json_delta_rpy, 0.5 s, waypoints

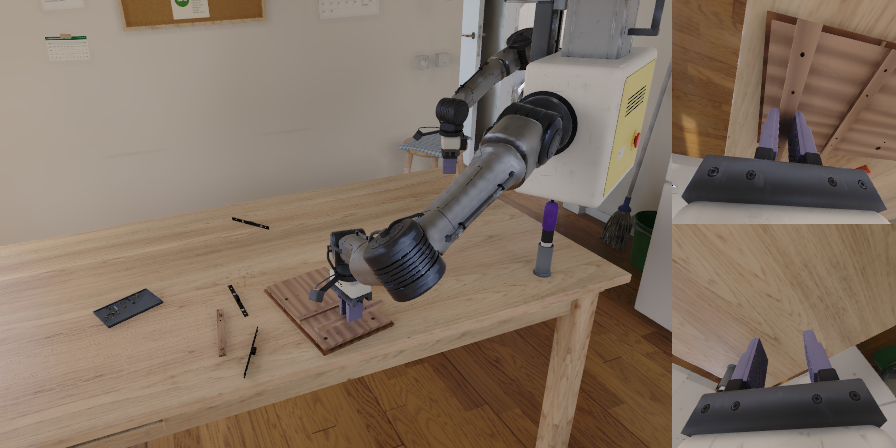R 419 -201 211, 0 0 -100, 50 -87 0, 46. L 330 416 59, 1 -1 -100, 95 -32 1, 15. Base. Camera -298 1193 763, 59 -69 -43, -77 -63 -4

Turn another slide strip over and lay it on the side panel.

{"right": {"position": {"x": 0.2, "y": 0.1, "z": 0.1}}, "left": {"position": {"x": 0.1, "y": -0.8, "z": -5.3}, "grip": 0.00}, "base": {"forward": 0.1, "left": 0.0, "turn_left": 0.0}}
